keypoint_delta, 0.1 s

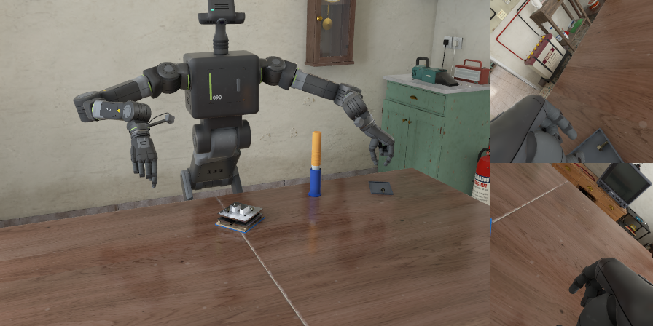R -299 520 1338, 1 100 1, 33 0 -94, 30, tips 16 16 124, 15 78 125, 6 44 74, -10 40 66, -22 39 59. L 482 554 1569, 0 100 2, -97 0 26, 7, tips 15 -31 124, 16 -63 125, 6 -43 74, -10 -40 66, -21 -39 60. Base. Camera 671, -1 33 94, 100 2 0

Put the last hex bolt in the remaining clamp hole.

R500500500498500504501500495t500500500i500500500m500500500r500500499l500500500 L511530508496500495505500496t500500500i499500500m500500500r500499499l500500499 B500500500
